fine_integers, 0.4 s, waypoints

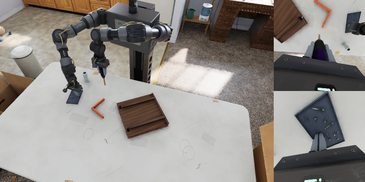R 556 -259 15, -1 0 -100, 8 -100 0, 2. L 470 -23 301, 0 0 -100, 0 -100 0, 33. Base. Camera 1174 589 1166, -58 -28 -76, -45 89 1
55616,-25919,1533,31386,1311,-79,226,47026,-2345,30059,-31372,78,36,3311,0,0,0

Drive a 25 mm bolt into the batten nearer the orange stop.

55532,-25643,5883,31537,1519,-41,397,47445,-2637,29286,-31372,79,40,26,1,0,2
